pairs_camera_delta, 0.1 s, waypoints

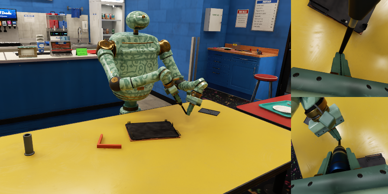R 209 13 1530, 49 72 50, 21 46 -86, 36. L 286 110 1604, -37 92 11, -45 -29 85, 1. Base. Camera 661, 3 -95 -30

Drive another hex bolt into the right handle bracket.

R: position x=+0 y=+0 z=+1 rotation rx=+0.1 ry=+0.3 rz=-0.1 grip=-36 | L: position x=+0 y=-1 z=-1 rotation rx=-0.1 ry=-0.1 rz=+0.2 grip=-1 | base forward=+0 left=+0 turn_left=+0.0
